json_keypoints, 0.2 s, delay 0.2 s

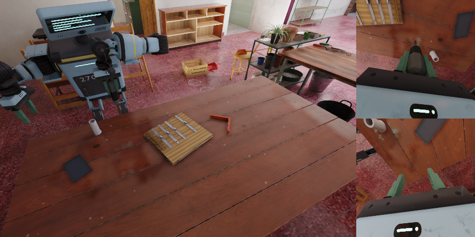R 443 -300 288, 1 0 -100, 96 -26 1, 60. L 451 73 320, 3 0 -100, 1 -100 0, 34. Base. Camera 1257 81 766, -69 29 -66, 41 91 -3
{"right": {"points": [441.6, -300.0, 408.1, 404.1, -289.5, 287.7, 481.7, -310.6, 288.6]}, "left": {"points": [447.8, 73.6, 440.2, 451.3, 46.6, 320.2, 451.0, 100.2, 320.2]}, "base": [0.0, 0.0, 0.000]}

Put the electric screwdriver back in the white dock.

{"right": {"points": [441.3, -300.0, 407.2, 403.5, -289.7, 286.9, 481.1, -310.7, 287.5]}, "left": {"points": [398.2, -8.7, 434.1, 401.4, -19.0, 314.1, 401.2, 1.0, 314.1]}, "base": [0.0, 0.2, 0.000]}
